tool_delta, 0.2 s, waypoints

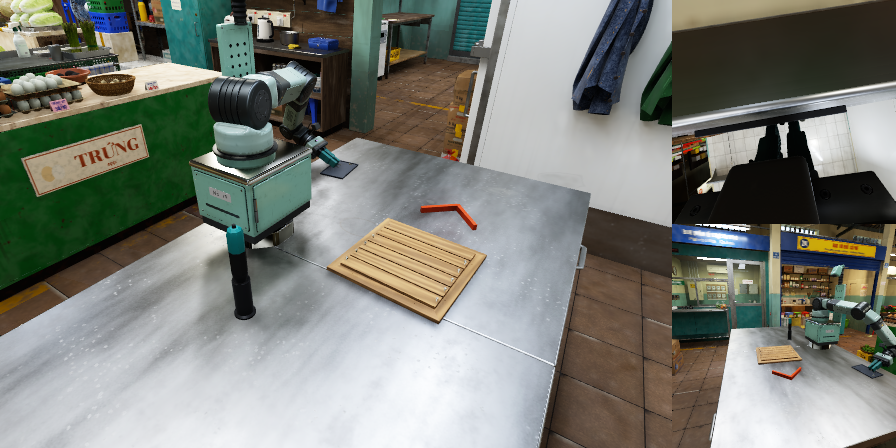R 9 628 1460, 78 47 -40, 46 0 89, 12. Camera 649, 1 53 85, 100 -2 0

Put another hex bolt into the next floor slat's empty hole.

R502499501500500500488
